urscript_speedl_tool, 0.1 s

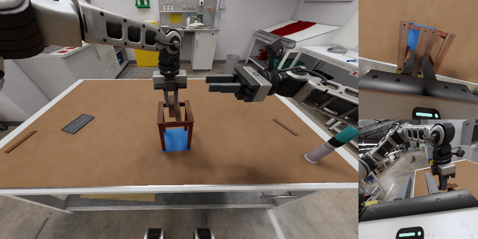R 87 152 296, -100 0 -1, -1 0 100, 36. L -31 284 389, 0 100 0, 100 0 7, 22. Base. Head 0 44. Camera 525, 0 70 72, 100 0 0

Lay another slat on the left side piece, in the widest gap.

speedl(in_tool([0.000, 0.000, 0.000, 0.00, 0.00, 0.00]), a=5) # right
rq_move(172) # right
speedl(in_tool([-0.004, 0.003, 0.029, 0.00, 0.00, 0.00]), a=5) # left
rq_move(211) # left
set_base([0.000, 0.000, 0.00])
set_head([0.00, 0.00])
